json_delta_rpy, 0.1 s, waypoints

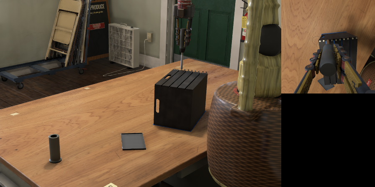R 598 -237 347, -1 0 -100, -94 -34 1, 30. Base. Camera -644 1264 778, 67 -66 -34, -70 -72 1

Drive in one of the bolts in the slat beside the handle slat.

{"arm": {"position": {"x": -0.9, "y": 0.7, "z": -4.1}, "rotation": {"roll": -0.3, "pitch": 0.0, "yaw": -0.2}, "grip": 0.12}, "base": {"forward": 0.0, "left": 0.6, "turn_left": 0.0}}
